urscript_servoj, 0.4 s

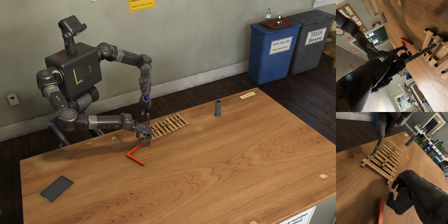R joints 75 22 -91 71 92 -43 -26, 548 -8 801, 0 0 -100, 37 93 0, 3, tips 18 34 106, 18 60 108, 6 43 75, -10 40 66, -21 39 59. L joints 39 54 -53 117 -132 19 108, 518 122 938, 95 -16 -27, 18 98 7, 0, tips 64 -96 79, 21 -29 73, 5 -27 62, -11 -25 57, -29 -45 74. Torso joints 282. Base. Camera 1502 -984 2001, -50 63 -59, 81 59 -5
servoj([1.3128, 0.3844, -1.5897, 1.2427, 1.6070, -0.7479, -0.4482]) # right
rq_move(247) # right
set_thumb([0.018, 0.034, 0.106]) # right
set_index([0.018, 0.060, 0.108]) # right
set_middle([0.006, 0.043, 0.075]) # right
set_ring([-0.010, 0.040, 0.066]) # right
set_little([-0.021, 0.039, 0.059]) # right
servoj([0.6749, 0.9440, -0.9169, 2.0448, -2.3006, 0.3396, 1.8936]) # left
rq_move(255) # left
set_thumb([0.064, -0.096, 0.079]) # left
set_index([0.021, -0.029, 0.073]) # left
set_middle([0.005, -0.027, 0.062]) # left
set_ring([-0.011, -0.025, 0.057]) # left
set_little([-0.029, -0.045, 0.074]) # left
set_torso([0.282])
set_base([0.000, 0.000, 0.0000])

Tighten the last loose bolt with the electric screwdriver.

set_index([0.018, 0.061, 0.108]) # right
set_ring([-0.010, 0.040, 0.065]) # right
servoj([0.6557, 0.9349, -0.9183, 2.0333, -2.3096, 0.3290, 1.8842]) # left
set_thumb([0.064, -0.096, 0.080]) # left
set_index([0.022, -0.029, 0.069]) # left
set_middle([0.005, -0.028, 0.061]) # left
set_ring([-0.011, -0.026, 0.054]) # left
set_base([0.000, 0.000, -0.0001])
